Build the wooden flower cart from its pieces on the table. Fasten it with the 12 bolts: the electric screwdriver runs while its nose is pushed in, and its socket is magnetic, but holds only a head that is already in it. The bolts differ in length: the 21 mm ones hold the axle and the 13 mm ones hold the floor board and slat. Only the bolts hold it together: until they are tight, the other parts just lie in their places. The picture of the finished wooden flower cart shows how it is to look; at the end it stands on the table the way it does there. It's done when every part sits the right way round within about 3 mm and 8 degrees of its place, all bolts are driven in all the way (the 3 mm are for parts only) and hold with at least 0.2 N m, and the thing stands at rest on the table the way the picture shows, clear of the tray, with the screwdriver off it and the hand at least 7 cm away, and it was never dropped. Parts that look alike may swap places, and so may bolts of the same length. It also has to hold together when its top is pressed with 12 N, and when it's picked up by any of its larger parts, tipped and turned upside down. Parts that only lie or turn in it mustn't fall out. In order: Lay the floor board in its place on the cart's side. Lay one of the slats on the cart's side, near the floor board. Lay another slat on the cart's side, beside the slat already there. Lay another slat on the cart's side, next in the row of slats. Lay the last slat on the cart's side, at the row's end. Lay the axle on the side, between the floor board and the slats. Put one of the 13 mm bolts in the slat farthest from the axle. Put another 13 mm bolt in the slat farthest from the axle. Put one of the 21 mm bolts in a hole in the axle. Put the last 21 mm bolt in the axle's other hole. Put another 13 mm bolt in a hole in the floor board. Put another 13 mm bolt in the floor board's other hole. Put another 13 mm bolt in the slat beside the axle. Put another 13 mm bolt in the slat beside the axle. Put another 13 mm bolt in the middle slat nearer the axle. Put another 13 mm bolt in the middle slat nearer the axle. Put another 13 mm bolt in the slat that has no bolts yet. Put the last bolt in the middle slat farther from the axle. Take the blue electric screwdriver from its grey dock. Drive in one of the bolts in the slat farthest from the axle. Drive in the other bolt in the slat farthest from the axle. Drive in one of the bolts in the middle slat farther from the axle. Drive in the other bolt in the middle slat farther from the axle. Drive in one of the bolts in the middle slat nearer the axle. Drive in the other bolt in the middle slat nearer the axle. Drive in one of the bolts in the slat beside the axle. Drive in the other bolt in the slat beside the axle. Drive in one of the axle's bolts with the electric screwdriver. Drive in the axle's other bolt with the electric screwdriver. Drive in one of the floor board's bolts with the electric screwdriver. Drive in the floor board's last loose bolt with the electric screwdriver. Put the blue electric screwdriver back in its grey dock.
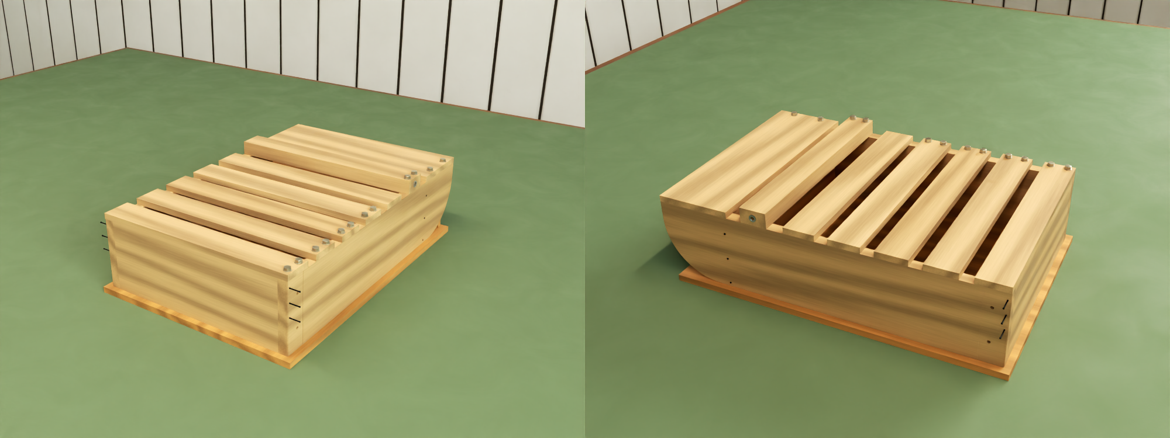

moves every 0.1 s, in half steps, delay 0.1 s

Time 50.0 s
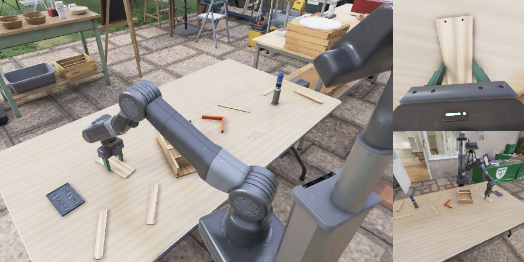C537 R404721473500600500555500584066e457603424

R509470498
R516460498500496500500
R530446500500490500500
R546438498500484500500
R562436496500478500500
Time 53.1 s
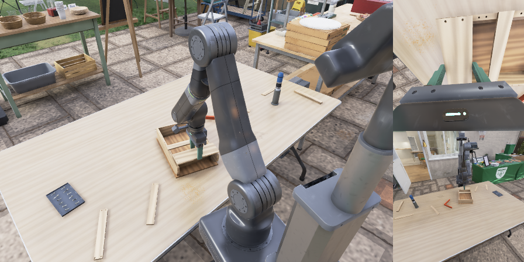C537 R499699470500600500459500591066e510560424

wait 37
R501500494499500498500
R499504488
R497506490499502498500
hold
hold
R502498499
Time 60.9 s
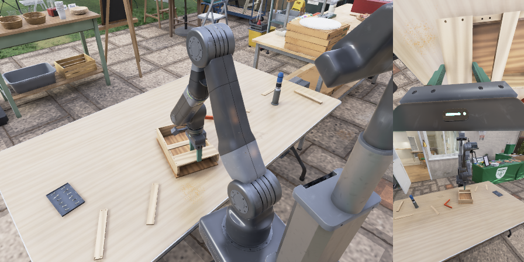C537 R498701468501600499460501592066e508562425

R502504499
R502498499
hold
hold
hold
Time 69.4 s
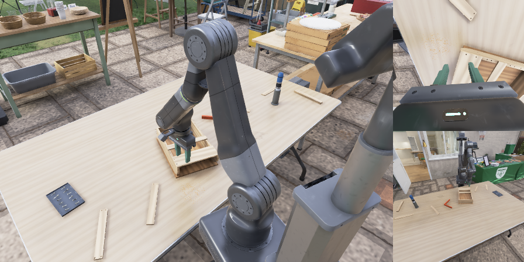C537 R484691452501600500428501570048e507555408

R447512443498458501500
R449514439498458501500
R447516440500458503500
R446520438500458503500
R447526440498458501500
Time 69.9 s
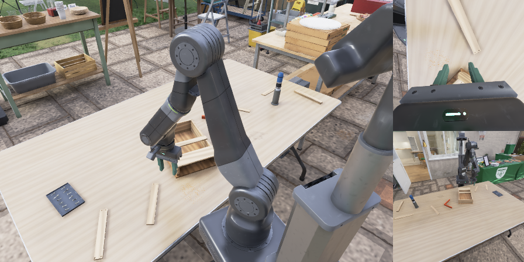C537 R469695436501600500407501537048e499556400

R451530445498460501500
R458532454498466501500
R468534464500472503500
R479532476500480503500
R489528486500486500500
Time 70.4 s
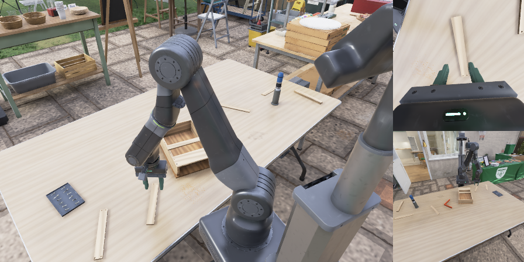C537 R457703422500600500400500504048e487561395

R498520494
R503514498
hold
hold
hold
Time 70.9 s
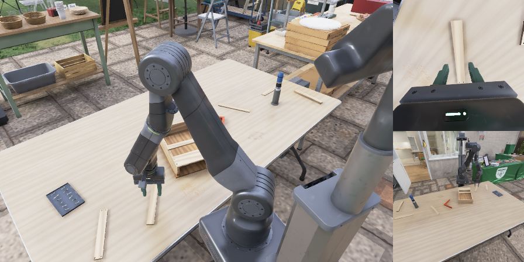C537 R456708420501600500400501497048e482564395

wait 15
R502502499
R502508499
R500514497
R500524497
R498532497
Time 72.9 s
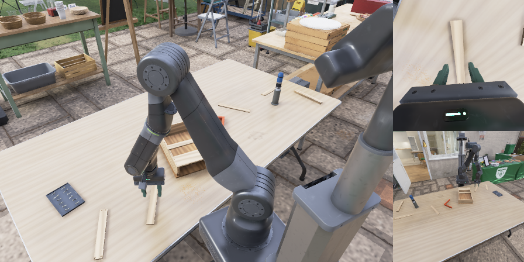C537 R455710420501600500400501497048e480565395

R499536498
R500534500
R500528500
R500520500500500503500
R500514500
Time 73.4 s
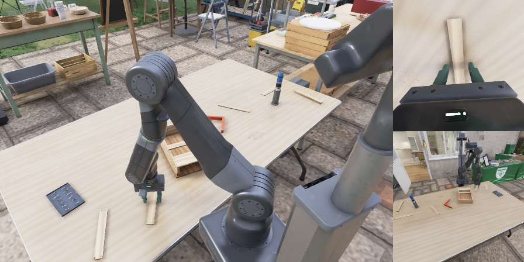C537 R455719420501600500400501498048e472572397

R501506502
hold
hold
R502500499500500500460
R502500499500500500460
R502498499500500500460
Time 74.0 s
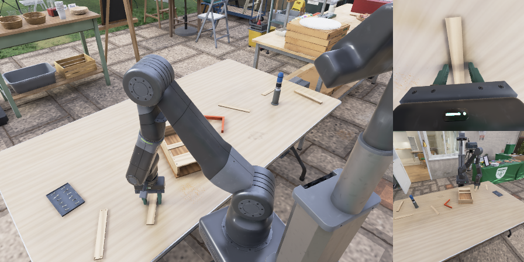C537 R454721420500600500400500497048e470574398

R503498500
R503498500500500500460
hold
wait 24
R503496500
R503490500
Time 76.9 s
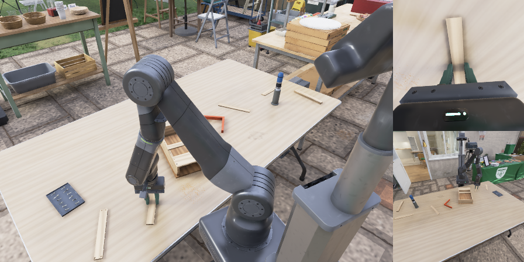C537 R455721420500600500400500497027e471573398

R506478501500504500500
R508468501500508500500
R514460505500518500500
R520458510500528500500
R529458515501542502500
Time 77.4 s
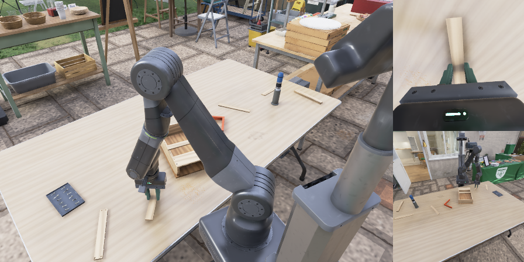C537 R456714421500600500400500507027e476569397

R537462519501554502500
R540468523501564502500
R541472524501568502500
R541472527501568502500
R539470531501568502500
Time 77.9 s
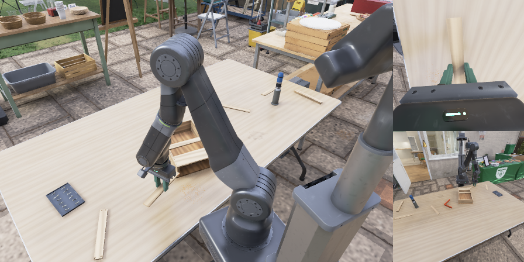C537 R467704427498600501423498563027e491560399

R535472536501570502500
R535474539500570500500
R536478541502568499500
R537478542503568500500
R535480543503570500500
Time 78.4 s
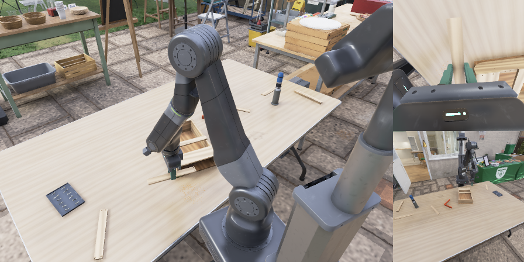C537 R475698437499600503470497595027e499556402

R535482546502570499500
R531484547502570499500
R529482545502570499500
R527482545503568498500
R525484549503568498500
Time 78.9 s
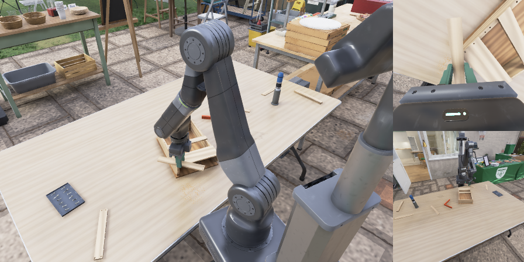C537 R484693451502600504540495592027e506555407

R523486553502570499500
R521488554503570500500
R518488554502570499500
R515486554502568499500
R513488553502568499500
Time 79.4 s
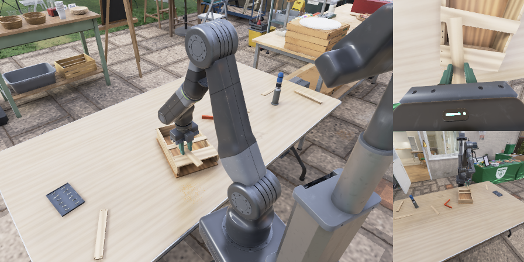C537 R489689465505600503587494549027e508556414

R511494552500570497500
R510496553500570497500
R507498552500568497500
R501500552502568499500
R498502554502570499500
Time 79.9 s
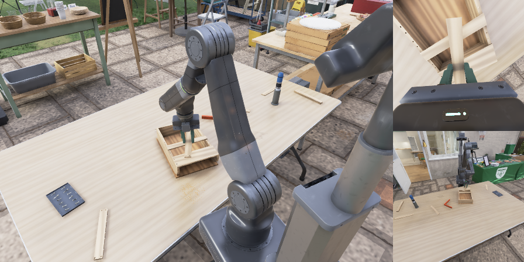C537 R490689480508600499599492486027e507561423

R495502554500570497500
R493504550499570498500
R487506550500568500500
R486506551502568499500
R482510546499562498500
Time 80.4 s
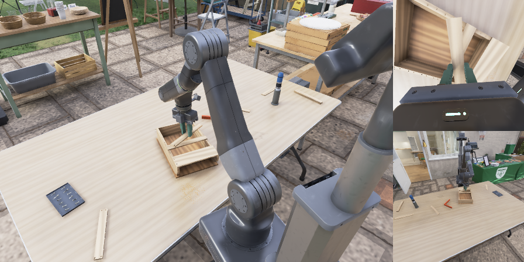C537 R488690493507600494575491434027e505567432

R483514538500554500500
R486520528500544500500
R490522520500532500500
R494524512500518500500
R498524504
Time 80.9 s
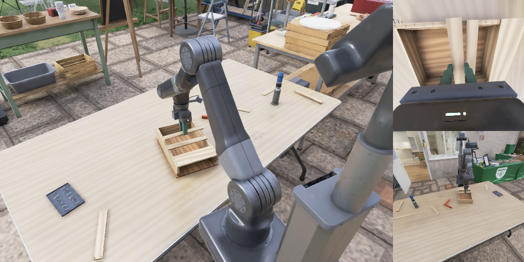C537 R484695501504599490542489410027e502574441

R500520500501502502500
R502512499
R503506498
hold
hold
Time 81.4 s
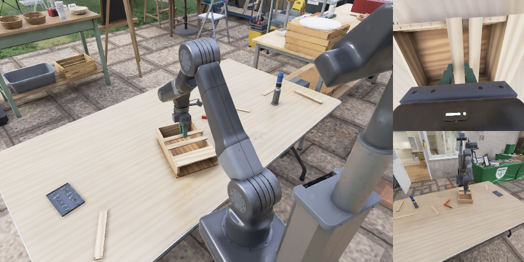C537 R484699502504599491540490409027e501577443

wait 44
R500500497
R502502493
R501506492
R501506494
R500506497
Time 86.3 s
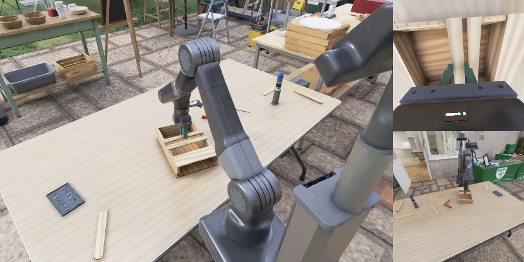C537 R484700501504599491540490409027e501577443

R502504499
R502504499
R500504500
R500504500
R500504497
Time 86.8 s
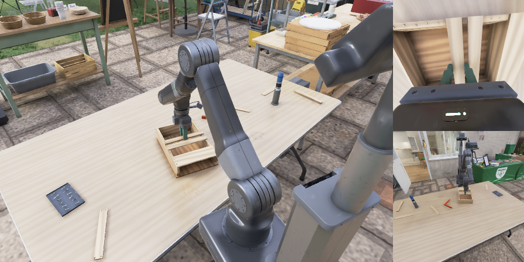C537 R484702501504599491540490409027e501578444

R502498499
R500498497
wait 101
R500498497500500500514
R500498497500500500512
hold
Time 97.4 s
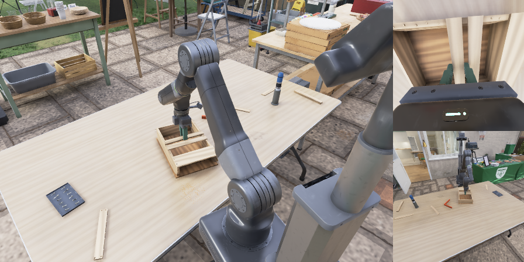C537 R484702501504599491540490409027e501578443

hold
hold
R500500500
hold
R502494499
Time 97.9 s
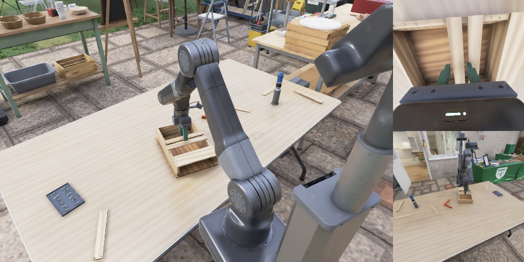C537 R484702501504599491540490409039e500578443

R503488498
R500478493498498501500
R493470488500496503500
R479464473498490507500
R467462457497486510509
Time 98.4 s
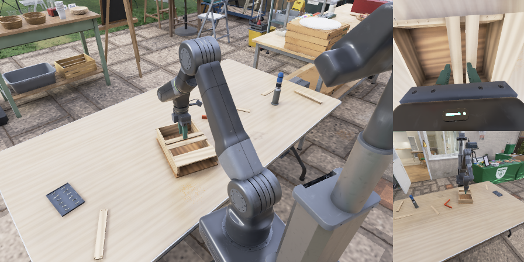C537 R482696498502599490544490411039e502574440

R454464439495480514500
R442470426492476516500
R436478418490472517500
R434484417489470518500
R436486415486470518500
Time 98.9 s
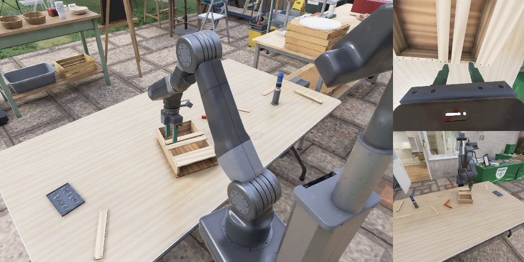C537 R467689479491598482564492424048e500567428

R436488415486472518500
R436494415485472516500
R438500414485470516500
R435506414484470515500
R435506414484470515500
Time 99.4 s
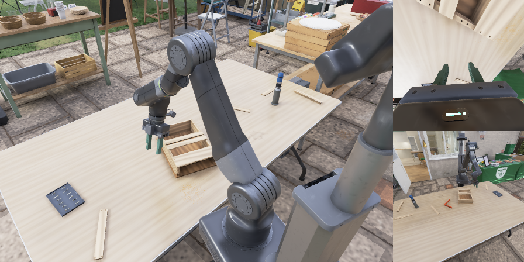C537 R452688458485593468582494443048e496566423

R436508413482470513500
R441508412481470512500
R441510412481470512500
R439510413480470510500
R440514415479470508500
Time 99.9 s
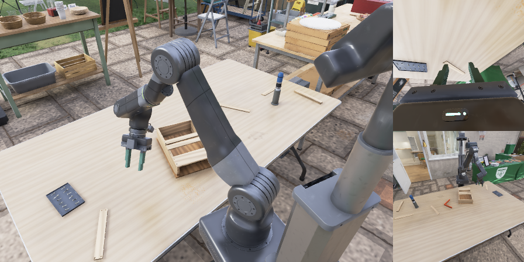C537 R435690435487585449595496468048e486570418

R440516417479470508500
R441518419479470508500
R444522419479470506500
R446528423478470504500
R449534429480472503500
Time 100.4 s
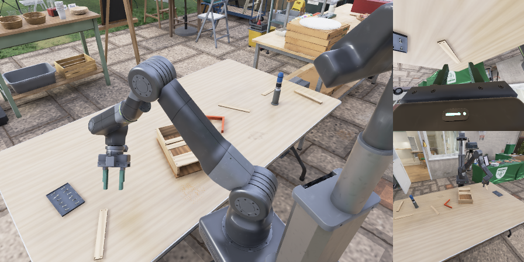C537 R419696413499573432600498497048e470580414

R460540440482476503500
R470542450486480501500
R482536466488484501500
R489528478493490500500
R496518491
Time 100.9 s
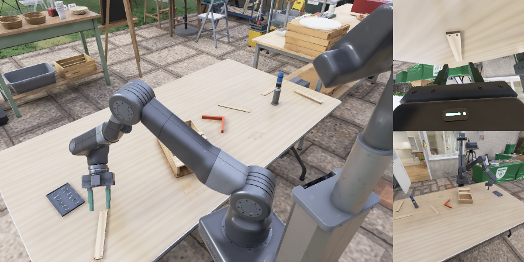C537 R410706400513563424599500517048e455597411

R500512497
R503506500
hold
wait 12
R503500498
R504506495
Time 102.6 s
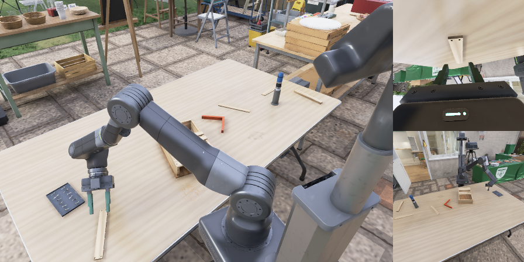C537 R410709399513563424599500517048e453600411

R503514490
R504522485
R506526481
R507528482
R506526485
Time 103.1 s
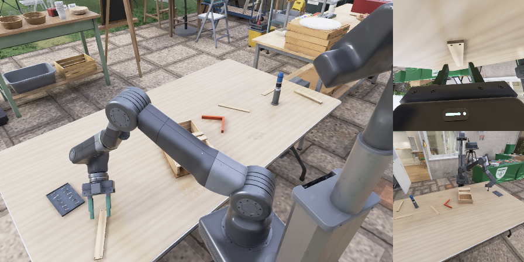C537 R410714396514563423598500517048e451603410

R504522489
R504514492
R502508496
R500504497
R502502499
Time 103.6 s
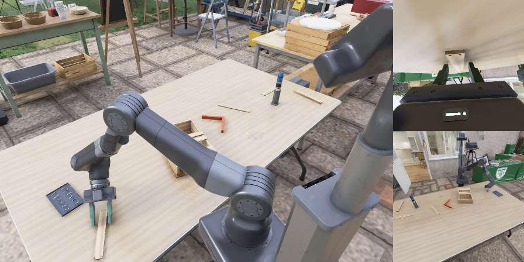C537 R411719394514563423598500517048e449605409

hold
hold
R502498499498500501460
R502498499498500501460
R502498499500500500460
